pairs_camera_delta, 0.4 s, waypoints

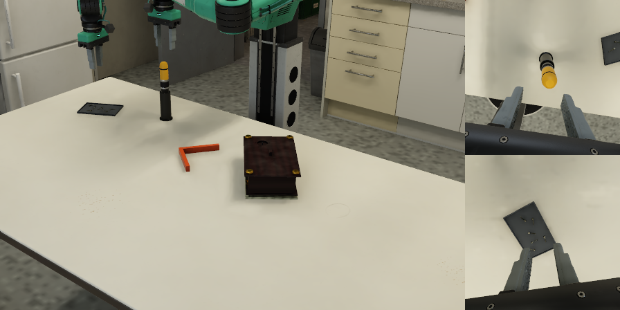R -483 -322 2095, 0 89 45, -46 40 -79, 30. L -230 -379 2023, -1 89 46, -80 -28 53, 52. Base. Camera 860, 1 -89 -45

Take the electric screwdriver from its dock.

R: position x=+0 y=+0 z=-1 rotation rx=+0.1 ry=+0.0 rz=+0.1 | L: position x=+0 y=+1 z=-1 rotation rx=+0.1 ry=+0.0 rz=+0.0 | base forward=-1 left=-24 turn_left=+0.0
